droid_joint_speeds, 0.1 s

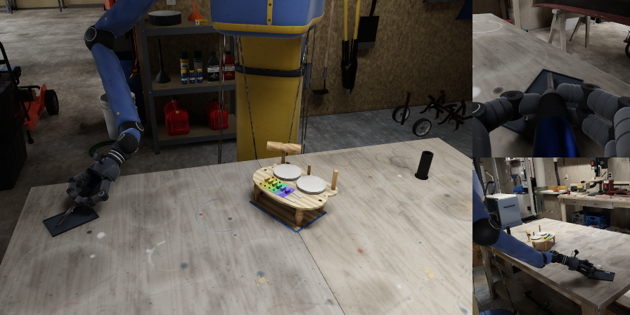R joints 27 48 -80 86 44 -39 153, 811 -431 47, 89 -23 -39, -24 -97 2, 10, tips 0 -19 157, 15 15 159, -15 14 159. Torso joints 947. Base. Camera 1640 344 793, -83 -24 -50, -28 96 0

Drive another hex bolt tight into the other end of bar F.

[0.00, 0.00, 0.00, 0.00, 0.00, 0.00, 0.00, 1.00, 0.000, 0.000, 0.000, 0.000, 0.000, 0.000, 0.000, 0.000, 0.000, 0.000, 0.000, 0.000, 0.00]
